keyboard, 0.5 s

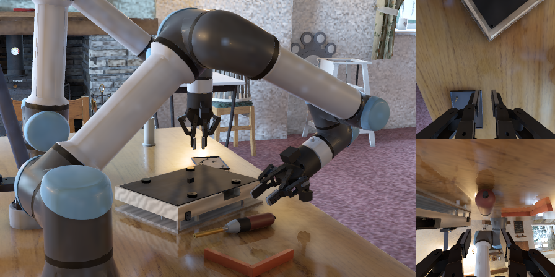R 144 444 1381, -74 47 -49, 55 0 -83, 51. L -21 419 1807, -1 100 -1, -98 -1 -18, 21. Camera 525, 0 22 98, 100 -2 0

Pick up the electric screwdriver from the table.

L> d7 f8 w58 e20 x4
